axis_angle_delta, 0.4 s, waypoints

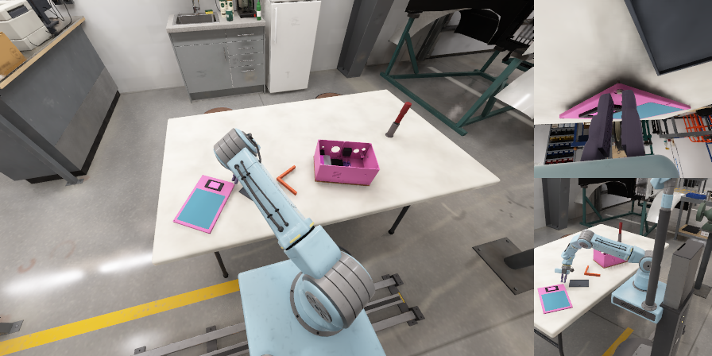R 633 164 799, -17 45 -88, -91 -40 -3, 11. Base. Camera 14 166 1565, 61 -16 -78, -25 -97 0

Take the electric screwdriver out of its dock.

position: 0.2 -0.4 2.8; rotation: -0.98 0.19 -0.07 0.1
